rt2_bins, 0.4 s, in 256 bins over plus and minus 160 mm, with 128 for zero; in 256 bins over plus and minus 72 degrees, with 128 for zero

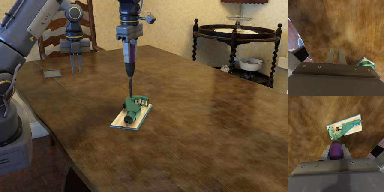R 566 -24 198, 1 -1 -100, -86 -50 -1, 35. L 432 171 123, 0 -1 -100, 94 -34 0, 13. Base. Camera -16 -1023 511, 50 78 -37, 84 -54 1

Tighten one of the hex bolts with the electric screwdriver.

0 128 129 127 128 128 128 253 128 128 128 128 128 128 225 128 128 128
